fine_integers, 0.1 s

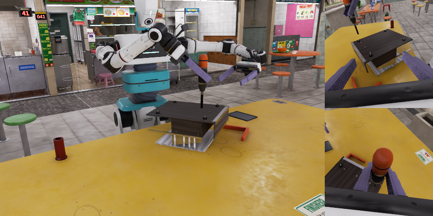R 688 28 312, 34 64 -69, 88 -47 -1, 34. L 487 302 238, 20 -91 -36, -98 -21 0, 128. Base. Camera 1559 -531 500, -88 37 -29, 40 92 -4
68824,2753,31203,-22003,-13095,-9373,3403,48655,30161,23826,16637,-13360,11365,12800,0,0,0

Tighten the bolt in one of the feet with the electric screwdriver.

69377,4087,30977,-21907,-13159,-9537,0,48620,30151,23858,16628,-13360,11372,12800,18,-1,-1
